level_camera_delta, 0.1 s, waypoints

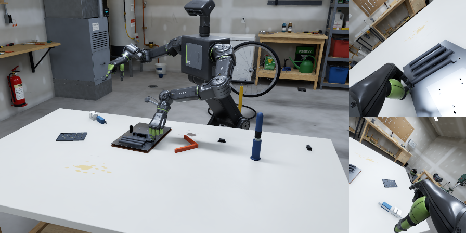R -367 458 1838, -22 94 -26, -62 -34 -70, 72, tips 15 -12 123, 15 106 123, 6 43 75, -10 40 66, -21 39 59. L -106 678 1440, -7 100 3, 36 0 93, 0, tips 15 -44 123, 17 -50 123, 7 -45 62, -10 -43 56, -22 -42 51. Base. Camera 1476, 0 36 93, 100 0 0

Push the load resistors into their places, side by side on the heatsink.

R499500500500500500501t500500500i500501499m500500500r500500500l500500499 L500503502t502490496i502510495m500500500r500501500l501501500 B500500500
